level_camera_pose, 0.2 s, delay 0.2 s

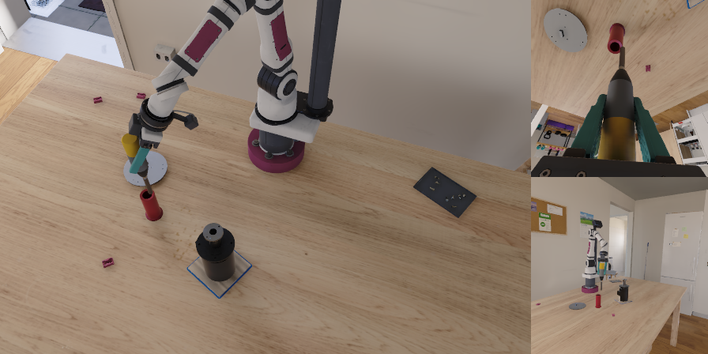R -305 852 652, -48 87 -8, 18 0 -98, 37. Camera 1118, 0 82 58, 100 1 0
R424713413452587492518500402037

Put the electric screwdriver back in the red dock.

R419733417450587498506500400000
